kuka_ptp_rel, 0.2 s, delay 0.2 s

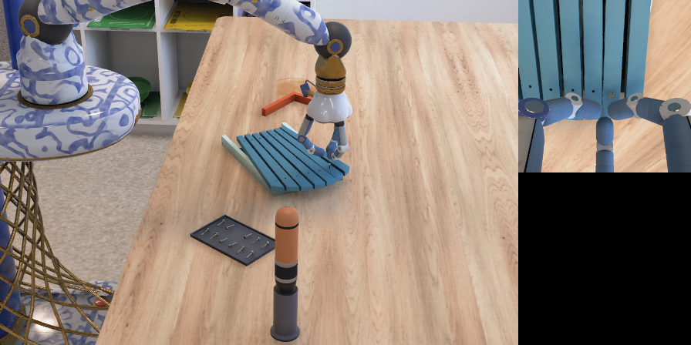R joints 21 61 27 67 -28 59 4, 646 -67 68, 0 0 -100, 100 8 0, 9, tips 0 -13 133, 11 6 132, -11 6 133. Torso joints 527. Base. Camera 634 -1666 903, -7 87 -48, 100 8 0

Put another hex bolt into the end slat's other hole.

PTP_REL {A1 2.50, A2 -4.27, A3 -3.40, A4 7.10, A5 3.30, A6 -4.24, A7 10.59}
GRIP(9.4)
